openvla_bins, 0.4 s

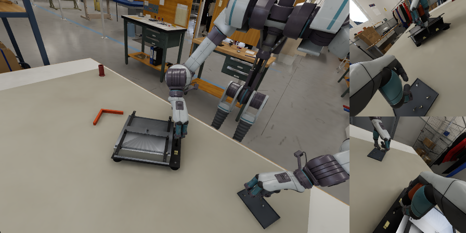R 16 75 779, -12 78 61, 12 62 -77, 20, tips 21 34 153, 34 78 154, 9 72 154. L 320 312 659, -26 77 58, 96 18 19, 1, tips 24 -42 133, 27 -75 135, 9 -54 92. Base. Camera 652, 15 -78 -60

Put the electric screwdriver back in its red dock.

128 128 128 128 128 128 11 127 127 128 128 128 128 128 128 128 128 128 128 128 128 128 4 128 128 128 128 128 128 128 128 128 128 128 128
